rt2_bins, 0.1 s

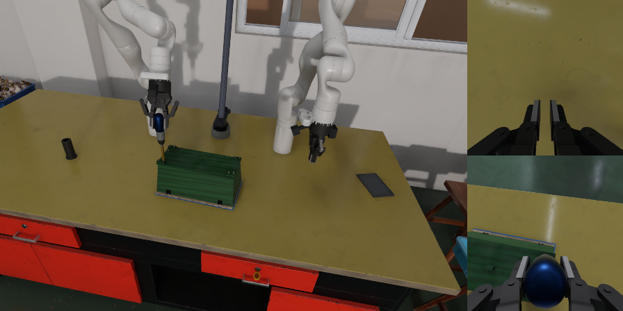R 475 -124 311, 43 6 -90, 13 -99 0, 35. L 432 422 232, 0 0 -100, -98 -17 0, 11. Camera 1310 263 809, -81 -11 -58, -17 98 5

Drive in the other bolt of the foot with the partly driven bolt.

0 128 128 128 128 128 128 180 128 128 128 128 128 128 222
